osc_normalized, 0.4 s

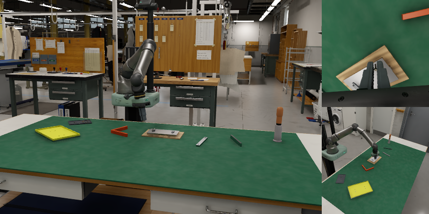R 588 293 109, 1 18 -98, -54 -83 -16, 6. Base. Camera 2297 805 532, -95 -23 -20, -24 97 1

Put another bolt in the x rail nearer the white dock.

[-0.206, 0.496, -0.010, 0.009, 0.231, -0.090, 1.00, 0.000, 0.000, 0.000]
